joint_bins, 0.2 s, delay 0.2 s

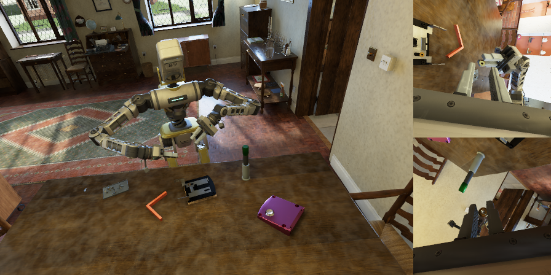R joints 63 59 -67 103 -47 55 68, 435 -110 260, 0 90 -43, -71 -30 -63, 16. L joints 57 47 -53 125 -103 47 -108, 422 11 314, 33 -83 -44, -13 -50 85, 26. Torso joints 420. Base. Camera 1386 -146 987, -80 18 -57, 29 95 -11

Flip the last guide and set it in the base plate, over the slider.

133 113 125 121 135 127 153 15 128 128 128 128 128 128 128 60 128 128 128 128
